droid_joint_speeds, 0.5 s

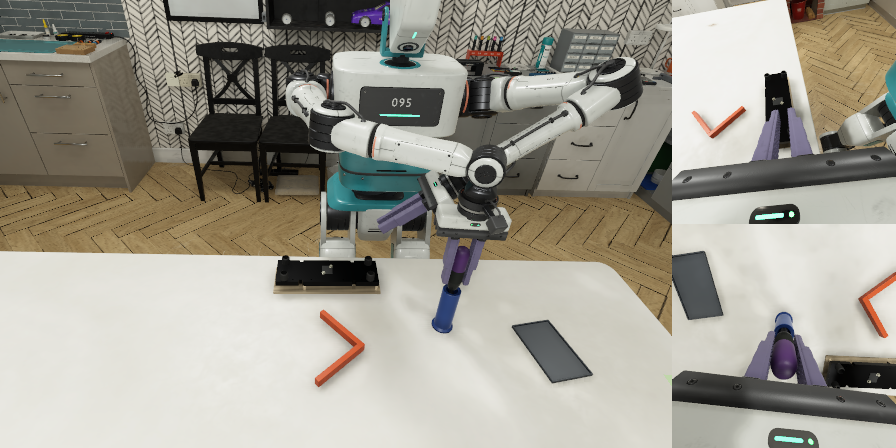R joints 96 -8 -95 58 -82 88 72, 493 90 151, 1 0 -100, -9 -100 0, 31. L joints 118 35 -134 130 141 -5 128, 328 -41 166, 0 -79 -62, -100 0 0, 14. Torso joints 322. Base. Camera 1098 -203 718, -81 5 -58, 3 100 4

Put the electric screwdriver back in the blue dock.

[-0.03, 0.00, -0.02, 0.01, -0.02, -0.03, 0.00, 0.84, 0.00, 0.00, 0.00, 0.00, 0.00, 0.00, 0.00, 0.89, 0.000, 0.000, 0.000, 0.000]
